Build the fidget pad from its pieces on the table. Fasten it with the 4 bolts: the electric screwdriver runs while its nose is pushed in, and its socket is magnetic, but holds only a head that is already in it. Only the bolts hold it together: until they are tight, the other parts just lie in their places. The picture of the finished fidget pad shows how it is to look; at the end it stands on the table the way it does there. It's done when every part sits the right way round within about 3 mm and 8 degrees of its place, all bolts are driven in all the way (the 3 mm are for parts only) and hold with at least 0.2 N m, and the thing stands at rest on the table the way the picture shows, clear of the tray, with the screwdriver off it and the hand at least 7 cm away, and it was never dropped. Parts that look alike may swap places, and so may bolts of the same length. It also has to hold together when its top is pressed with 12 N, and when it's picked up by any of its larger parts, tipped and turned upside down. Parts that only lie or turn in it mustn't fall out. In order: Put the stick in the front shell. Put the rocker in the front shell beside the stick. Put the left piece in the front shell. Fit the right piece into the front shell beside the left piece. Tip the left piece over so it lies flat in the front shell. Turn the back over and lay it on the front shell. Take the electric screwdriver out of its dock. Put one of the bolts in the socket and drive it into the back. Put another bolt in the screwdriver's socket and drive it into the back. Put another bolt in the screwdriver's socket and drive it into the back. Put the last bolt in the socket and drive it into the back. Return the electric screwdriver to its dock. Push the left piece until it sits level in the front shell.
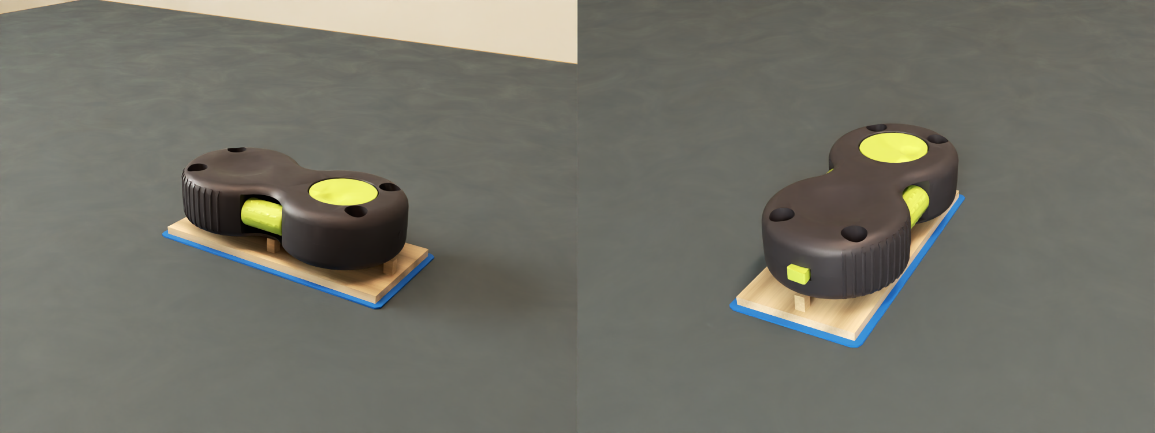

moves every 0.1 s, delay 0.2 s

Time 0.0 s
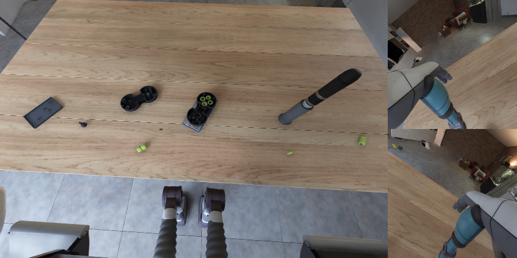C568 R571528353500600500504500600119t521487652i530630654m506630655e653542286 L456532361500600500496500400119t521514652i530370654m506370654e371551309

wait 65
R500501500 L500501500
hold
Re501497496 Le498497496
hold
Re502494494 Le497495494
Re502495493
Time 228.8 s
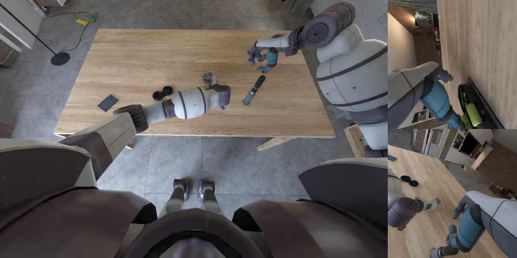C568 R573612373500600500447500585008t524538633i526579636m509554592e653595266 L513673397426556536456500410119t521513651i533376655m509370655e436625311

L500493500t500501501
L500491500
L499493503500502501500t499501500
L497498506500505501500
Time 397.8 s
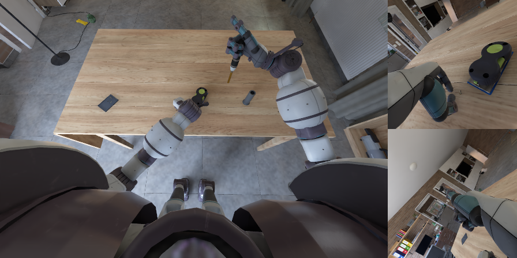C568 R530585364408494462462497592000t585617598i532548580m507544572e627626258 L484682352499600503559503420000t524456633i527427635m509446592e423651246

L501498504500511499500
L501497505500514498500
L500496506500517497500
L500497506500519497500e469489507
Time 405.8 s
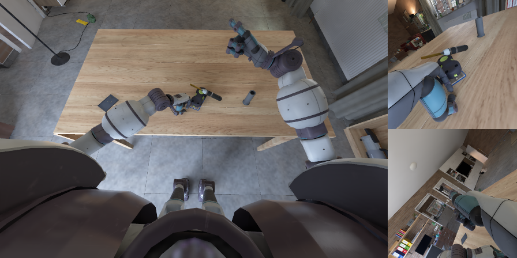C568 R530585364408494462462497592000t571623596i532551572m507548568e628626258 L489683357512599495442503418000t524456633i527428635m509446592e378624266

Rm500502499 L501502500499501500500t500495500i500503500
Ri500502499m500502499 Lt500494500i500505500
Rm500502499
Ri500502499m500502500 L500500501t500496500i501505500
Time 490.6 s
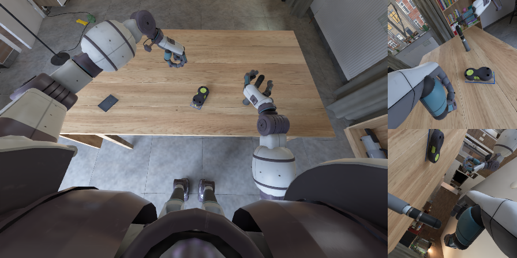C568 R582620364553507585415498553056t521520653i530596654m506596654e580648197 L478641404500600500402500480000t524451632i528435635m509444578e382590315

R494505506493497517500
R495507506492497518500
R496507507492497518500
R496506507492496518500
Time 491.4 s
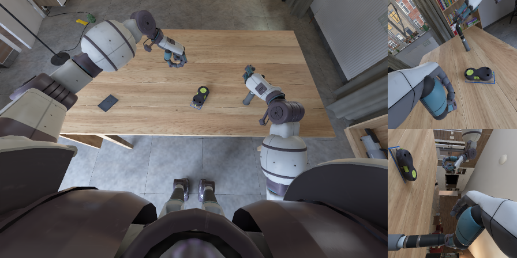C568 R577623369531548582420467549056t521520653i530596654m506596654e586650211 L478641403499600500402499480000t524451632i528435635m509444578e382590315

R498504504492498518500
R498504502491499518500e498502513
R498502501490498518500
R498502501490498517500e498502514
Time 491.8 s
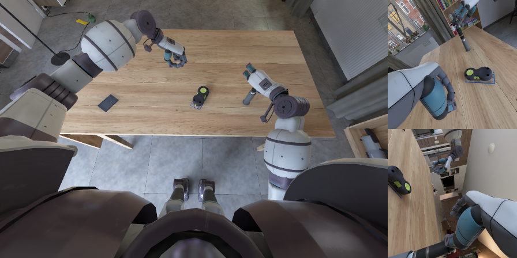C568 R576626370516561577427455551056t521520653i530596654m506596654e588650215 L478641404500600500402500480000t524451632i528435635m509444578e382590315

R499501501490499517500
R498502501490499518500
R499502500490499518500
R499502500491499517500
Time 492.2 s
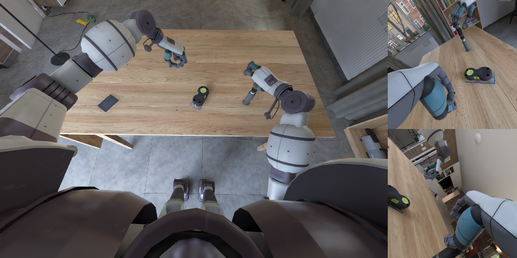C568 R574627370498573568438445557056t521520653i530596654m506596654e586651221 L478641404500600500402500480000t524451632i528435635m509444578e382590315

R499502501491499517500
R500503501490499517500e497501512
R501502502490499517500
R502500502490499517500
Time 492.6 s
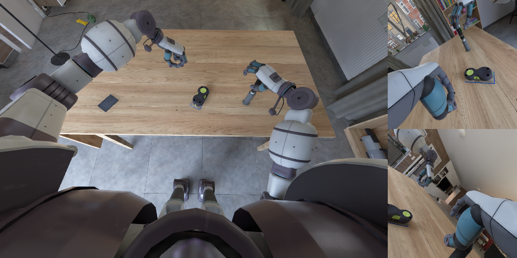C568 R573628370475579556454440565056t521520653i530596654m506596654e586651226 L478641404500600500402500480000t524451632i528435635m509444578e382590315

R505499501490499517500
R507497500490500517500
R508496501489500517500
R508495501489500517500e502499514
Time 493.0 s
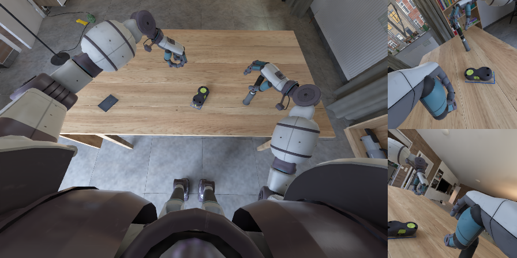C568 R573629370458579545466440572056t521520653i530596654m506596654e587651230 L478641404500600500402500480000t524451632i528435635m509444578e382590315

R508495501489499517500
R507495501490499517500
R508495501490500517500
R507496501489500517500
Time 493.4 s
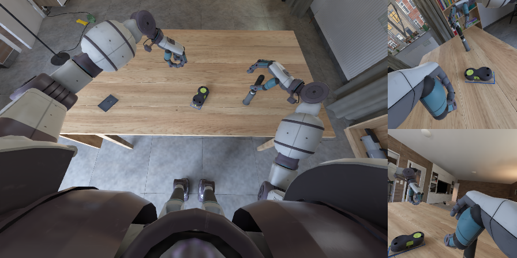C568 R575626370439572533479445581056t521520653i530596654m506596654e588650234 L478641403500600500402500480000t524451632i528435635m509444578e382590315

R507496501489500516500
R508496502490499516500
R510496502490499517500
R514494502490499517500e501498512
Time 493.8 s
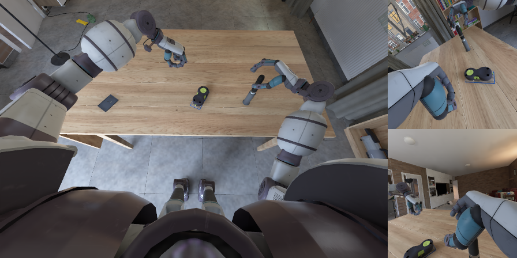C568 R577624370423560522491455589056t521520653i530596654m506596654e589650238 L478641403500600500402500480000t524451632i528435635m509444578e382590315

R518493502490499517500
R520494503490499517500
R520495503490499517500
R519493503490499517500
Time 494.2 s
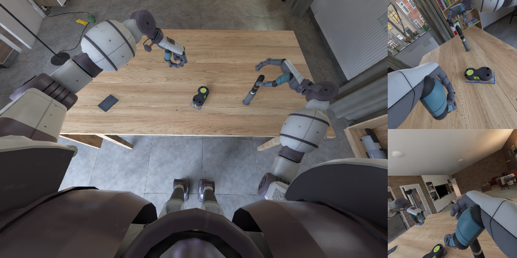C568 R583620370409539513500469595056t521520653i530596654m506596654e590649244 L478641404500600500402500480000t524451632i528435635m509444578e382590315

R517493503490499517500
R518494504490499517500
R519494504490499517500
R518495504491499515500
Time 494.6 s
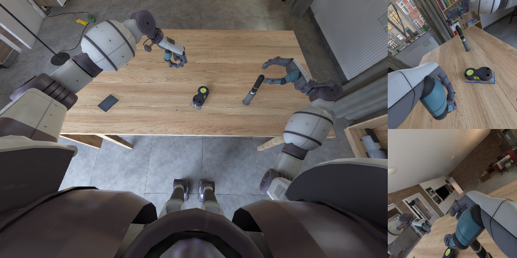C568 R590617371402520507504482598056t521520653i530596654m506596654e592648247 L478641404500600500402500480000t524451632i528435635m509444578e382590315

R514497503492499513500
R510498502494500509500
R506498501496500506500
hold
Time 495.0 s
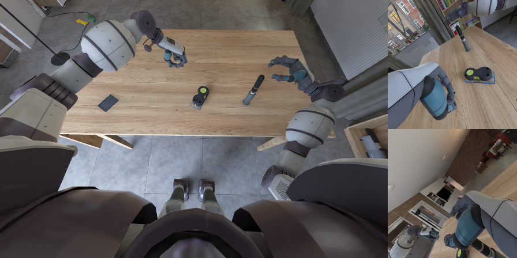C568 R597614373400500504504496600056t521520653i530596654m506596654e594647250 L478641404499600500402500480000t524451632i528435635m509444578e382590315

R501499500
hold
hold
hold
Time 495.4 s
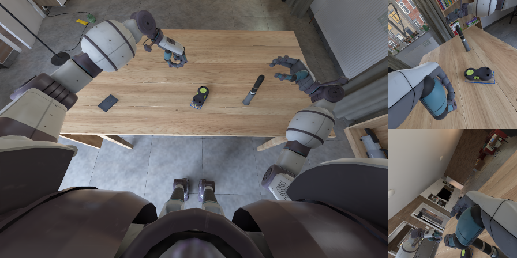C568 R599614373400494504504500600056t521520653i530596654m506596654e594646250 L478641404500600500402500480000t524451632i528435635m509444578e382590315

hold
Rt509504501i500501499
Rt541524497i501501493m500502497
Rt562551481i502501485m501504491
Rt556573459i503505482m501506490
Rt520575449i502506487m501503488
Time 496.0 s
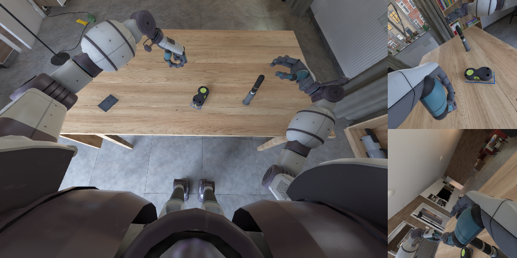C568 R599614373400495505505500600050t536526654i530596652m506596654e594646250 L478641404500600500402500480000t524451632i528435635m509444578e382590315

Rt500549463i501504491m500506492
Rt497521482
Rt496508494i500500497m500504498
Rt495503500
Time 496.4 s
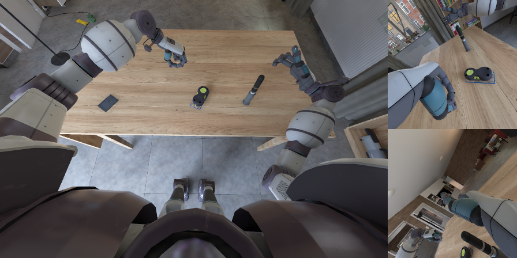C568 R599614373400495505505500600000t588610604i533600633m507601639e594646250 L478641404500600500402500480000t524451632i528435635m509444578e382590315

Rt496503500
Rt498501500
hold
hold
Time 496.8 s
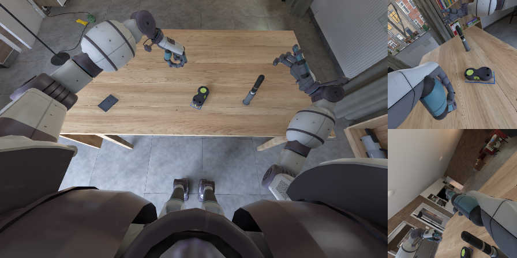C568 R599613373400495505505500600000t584617599i533600630m507605637e594646250 L478641404500600500402500480000t524451632i528435635m509444578e382590315

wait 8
R498501500
R493501499
R486501498
R478500497
R472501495e480508492
